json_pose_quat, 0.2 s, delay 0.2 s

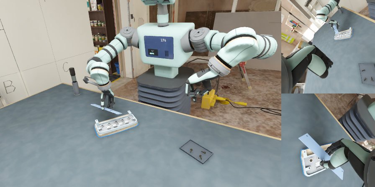R 504 -95 112, 40 -1 -92, -92 -1 -40, 27, tips 13 19 104, 17 59 105, 4 59 105. L 523 341 276, 0 1 -100, -34 94 1, 0, tips 17 -37 68, 14 -40 104, 5 -37 62. Base. Camera 1032 457 549, -75 -49 -44, -52 85 -4
{"right": {"position": [0.504, -0.095, 0.112], "rotation": [0.141, -0.696, 0.688, -0.149], "gripper": 0.027, "thumb": [0.013, 0.019, 0.104], "index": [0.017, 0.059, 0.105], "middle": [0.004, 0.059, 0.105]}, "left": {"position": [0.523, 0.341, 0.276], "rotation": [0.000, -0.174, 0.985, 0.004], "gripper": 0.000, "thumb": [0.017, -0.037, 0.068], "index": [0.014, -0.040, 0.104], "middle": [0.005, -0.037, 0.062]}, "base": [0.000, 0.000, 0.000]}

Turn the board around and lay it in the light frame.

{"right": {"position": [0.501, -0.078, 0.098], "rotation": [0.128, -0.792, 0.585, -0.118], "gripper": 0.013, "thumb": [0.013, 0.025, 0.103], "index": [0.017, 0.056, 0.105], "middle": [0.004, 0.057, 0.105]}, "left": {"position": [0.523, 0.341, 0.275], "thumb": [0.018, -0.037, 0.068], "index": [0.014, -0.041, 0.105]}}
